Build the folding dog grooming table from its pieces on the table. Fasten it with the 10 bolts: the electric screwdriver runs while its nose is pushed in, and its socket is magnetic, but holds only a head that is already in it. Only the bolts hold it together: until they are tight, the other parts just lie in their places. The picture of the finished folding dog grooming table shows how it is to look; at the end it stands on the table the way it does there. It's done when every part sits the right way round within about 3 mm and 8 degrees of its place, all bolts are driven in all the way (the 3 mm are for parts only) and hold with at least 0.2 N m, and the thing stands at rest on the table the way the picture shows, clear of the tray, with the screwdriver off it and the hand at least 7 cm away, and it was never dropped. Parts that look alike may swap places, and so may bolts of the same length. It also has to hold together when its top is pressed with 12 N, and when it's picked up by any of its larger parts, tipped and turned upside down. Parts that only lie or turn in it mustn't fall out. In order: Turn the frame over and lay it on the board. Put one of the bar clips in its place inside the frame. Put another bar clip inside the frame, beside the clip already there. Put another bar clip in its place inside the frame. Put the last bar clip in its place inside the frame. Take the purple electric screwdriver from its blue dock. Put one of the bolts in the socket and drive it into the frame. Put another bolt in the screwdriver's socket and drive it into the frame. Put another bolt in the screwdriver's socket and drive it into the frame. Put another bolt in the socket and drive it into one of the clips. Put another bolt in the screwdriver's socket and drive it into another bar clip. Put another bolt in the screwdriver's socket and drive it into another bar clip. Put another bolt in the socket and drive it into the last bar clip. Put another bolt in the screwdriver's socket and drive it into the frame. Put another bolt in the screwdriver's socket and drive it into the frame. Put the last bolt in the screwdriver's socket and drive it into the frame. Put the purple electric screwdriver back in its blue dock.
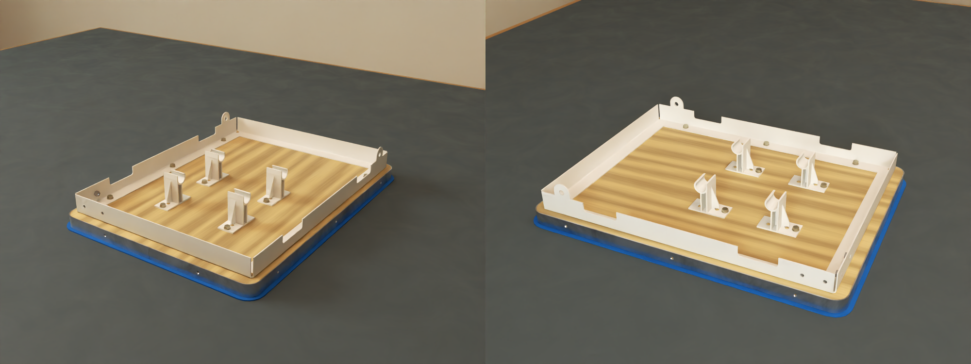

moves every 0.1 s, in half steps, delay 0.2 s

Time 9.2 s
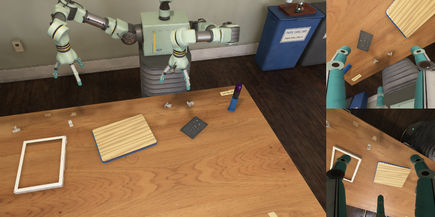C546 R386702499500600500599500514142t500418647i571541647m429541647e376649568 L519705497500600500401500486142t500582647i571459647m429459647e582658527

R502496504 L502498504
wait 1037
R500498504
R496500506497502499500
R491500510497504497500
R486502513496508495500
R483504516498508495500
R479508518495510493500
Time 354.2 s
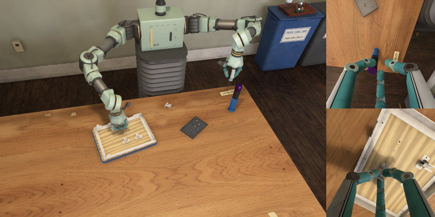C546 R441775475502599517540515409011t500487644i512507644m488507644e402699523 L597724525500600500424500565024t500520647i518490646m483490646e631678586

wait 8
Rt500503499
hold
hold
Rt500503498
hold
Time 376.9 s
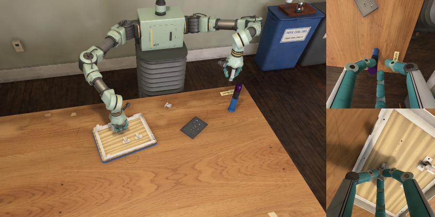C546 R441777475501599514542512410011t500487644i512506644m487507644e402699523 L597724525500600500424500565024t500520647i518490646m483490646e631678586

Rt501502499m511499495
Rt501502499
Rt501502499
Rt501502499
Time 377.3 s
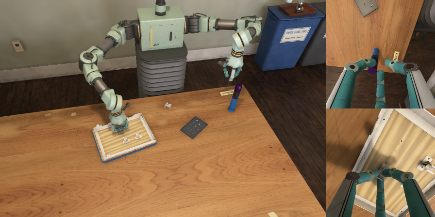C546 R441777475501599514542512410011t500487644i512506644m487507644e402699523 L597724525500600500424500565024t500520647i518490646m483490646e631678586

Rt501502499
Rt501502499
Rt501502499
Rt501502499
Rt501502499
Rt501502499
Rt501502499
Rt501502499
Rt501502499
Rt501502499
Rt501502499
R500498500503500501500t501502499
R500500500510498502500t501502499
R501502497518498505500t501502499
R503504497521498508500t501502499
R505506496516498506500t501502499
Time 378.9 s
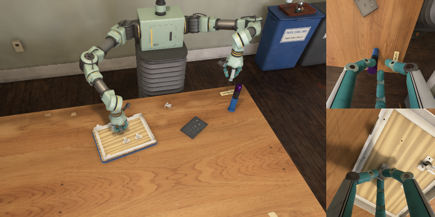C546 R441778475500599517543515411011t500487644i512506644m487507644e403699522 L597724526500600500424500565024t500520647i518490646m483490646e631678586

R504506498t501502499
R502508504t501502499
R498506505t501502499
R497506503500500500500t501502499
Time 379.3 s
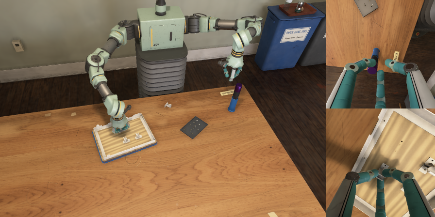C546 R442778474496597525543524413011t500486644i512506644m487507644e411700519 L597724525500600500424500565024t500520647i518490646m483490646e631678586

Rt501502499i489498495
Rt501502499
Rt501503499
Rt501503499
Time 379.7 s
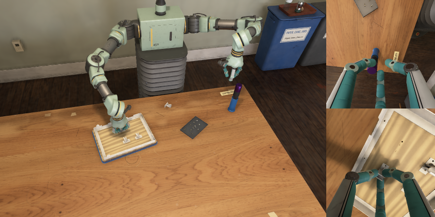C546 R442779474496597525543525413011t500486644i512506644m488506643e411700519 L597724526500600500424500565024t500520647i518490646m483490646e631678586

Rt501503499
Rt501503499
Rt501503499
Rt501503499
Rt501503499
Rt501503499
Rt501503499
Rt501503499
Rt501503499
Rt501503499
Rt501503499
Rt501503499m510499496
Rt501503499
Rt501503499
Rt501503499
Rt501503499
Rt501503499
Rt501503499
Rt501503498
Rt501503498
Rt501503499
Rt501503499
Rt501503499
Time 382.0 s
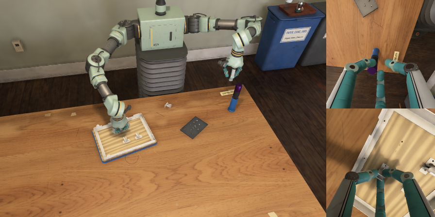C546 R442779474496597526543525413011t500486644i512506644m488506643e412700518 L597724526500600500424500565024t500520647i518490646m483490646e631678586

Rt501503499
Rt501503499
Rt501503499
Rt501504499
Rt501504499
Rt501504498
Rt501503498
Rt501503498
Rt501503499
Rt501503499
Rt501503499
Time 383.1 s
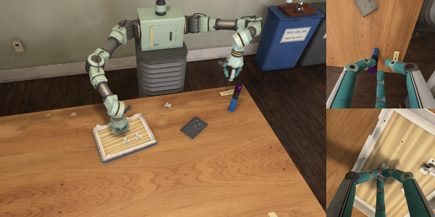C546 R442779474496597526543525413011t500486644i512506644m488506643e412700518 L597724526500600500424500565024t500520647i518490646m483490646e631678586

Rt501504499
Rt501504499
Rt501504498
Rt501504498
Rt501503498
hold
Rt501503499
Rt501503499
Rt501504499
hold
Rt501504498
Rt501504498
Rt501504498
Rt501503499
Rt501503499
hold
Rt501504498
Rt501504498
Rt501504498
hold
Rt501503499
Rt501503499
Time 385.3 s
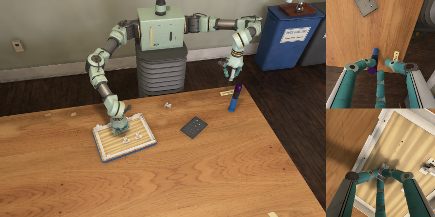C546 R442779474496597526543525413011t500486644i512506644m488506643e412700518 L597724526500600500424500565024t500520647i518490646m483490646e631678586

hold
Rt501504498
Rt501504498
Rt501504498
hold
Rt501503499
Rt501503499
hold
Rt501504498
Rt501504498
Rt501504498
Rt501504499
Rt501503499
hold
Rt501504498
Rt501504498
Rt501504498
R499500503
R497496503
R498492505497500499500t501503499
R498490505495500498500t501503499
R497490508491500495500t501503499
R497492508489500494500t501503499
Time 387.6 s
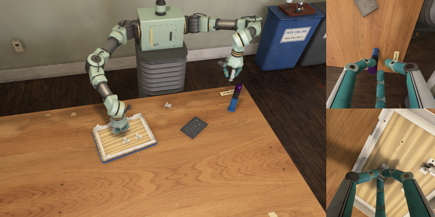C546 R442778474496597525543525413011t500487644i512506644m487507644e411700519 L597724525500600500424500565024t500520647i518490646m483490646e631678586

R496496506491500495500t501503499
Rt501503499
R499498503
R501498502
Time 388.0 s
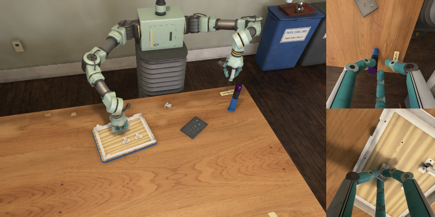C546 R441777475499598520544519412011t500487644i512507644m487507644e406699521 L597724526500600500424500565024t500520647i518490646m483490646e631678586

Rt501503498m511499495
Rt501503498
hold
Rt501502499
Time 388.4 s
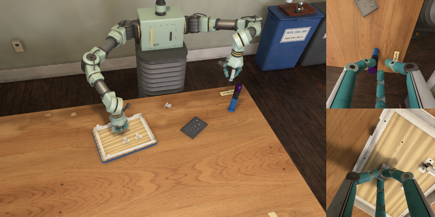C546 R441778475499598520544518412011t500487644i512507644m487507644e406699521 L597724525500600500424500565024t500520647i518490646m483490646e631678586

Rt501502499
Rt501502499
Rt501502499
Rt501502499
Rt501502499
Rt501502499
Rt501502499
Rt501502499
Rt501502499
Rt501502499
Rt501502499
Rt501502499
Rt501502499
Rt501502499
Rt501502499
Rt501502499
Rt501502499
Rt501502499
Rt501502499
Rt501502499i488497494
Rt501502499
Rt501502499
Rt501502499m511499495
Rt501502499
Rt501502499
Rt501502499
Rt501502499
Rt501502499
Rt501502499
Rt501502499
Rt501502499
Rt501502499
Rt501502499
Rt501502499
Rt501502499
Rt501502499
Rt501502499
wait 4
Rm512498495
hold
hold
hold
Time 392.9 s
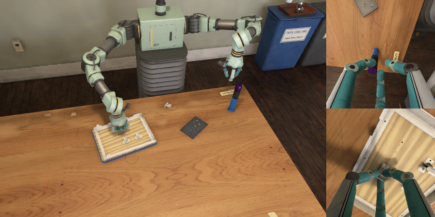C546 R441778475499598520544518412011t500487644i512507644m488507644e406699521 L597724525500600500424500565024t500520647i518490646m483490646e631678586

hold
hold
Rt501501500
hold
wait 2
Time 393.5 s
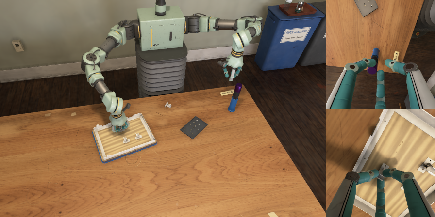C546 R441778475499598520544518412011t500487644i512507644m488507644e406699521 L597724525500600500424500565024t500520647i518490646m483490646e631678586

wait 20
R500498500507502501500t501502499
R501502497510502502500
R501506497
R503508501
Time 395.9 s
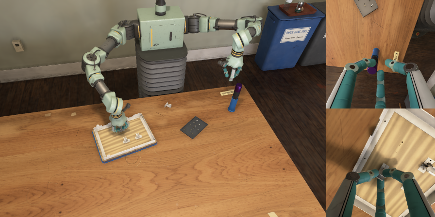C546 R441778475499598522543520412011t500487644i512507644m488507644e406699521 L597724526500600500424500565024t500520647i518490646m483490646e631678586

R499506503501500502500
hold
R499504503
Ri489498495
